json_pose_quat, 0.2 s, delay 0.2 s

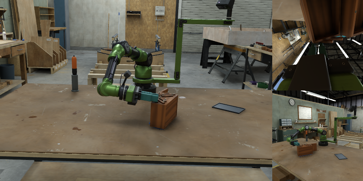R 557 45 136, 7 99 -13, -100 7 0, 13. Camera 1688 -30 473, -97 -1 -26, -1 100 3
{"arm": {"position": [0.557, 0.045, 0.136], "rotation": [0.483, -0.512, 0.548, 0.452], "gripper": 0.013}}

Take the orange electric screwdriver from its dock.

{"arm": {"position": [0.554, 0.042, 0.158], "rotation": [0.476, -0.517, 0.555, 0.446]}}
